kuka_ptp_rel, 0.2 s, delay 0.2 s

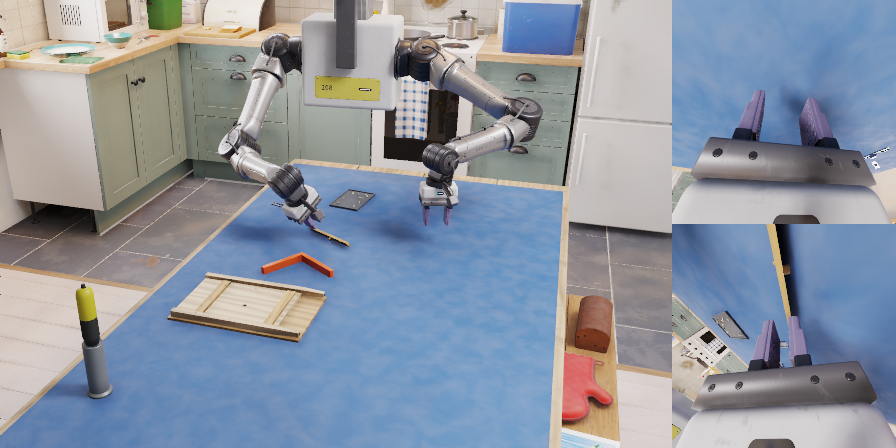R joints 48 11 -55 71 -103 101 -7, 495 -14 50, -47 31 -83, 69 -46 -56, 15. L joints 56 58 -73 105 70 -83 60, 480 329 80, 1 -1 -100, 26 -97 1, 45. Torso joints 482. Base. Camera 2311 445 877, -89 -19 -41, -21 98 0

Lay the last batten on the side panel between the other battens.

R: PTP_REL {A1 -0.83, A2 -0.14, A3 -0.38, A4 -0.32, A5 -0.20, A6 -0.86, A7 -0.52}
L: PTP_REL {A1 0.02, A2 -0.07, A3 0.01, A4 -0.05, A5 0.00, A6 -0.01, A7 0.01}
